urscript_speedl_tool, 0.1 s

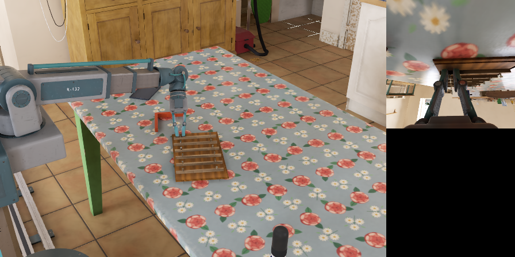R -66 887 1518, 5 79 -61, 100 0 8, 11. Base. Camera 914, -1 50 87, 100 2 0

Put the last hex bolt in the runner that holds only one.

speedl(in_tool([0.000, 0.000, 0.000, 0.00, 0.00, 0.00]), a=5)
rq_move(232)
set_base([0.000, 0.000, 0.00])
